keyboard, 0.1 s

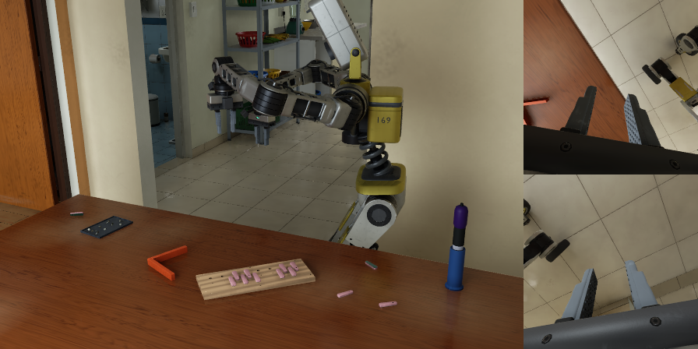R -13 697 2420, 0 100 0, -75 0 67, 36. L -130 516 1949, 0 100 0, 95 0 31, 36. Base. Camera 829, -1 33 94, 100 2 0

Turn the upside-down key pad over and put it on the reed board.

R> a4 s4 q1 L> d2 s6 q1 B 8 1 2.0
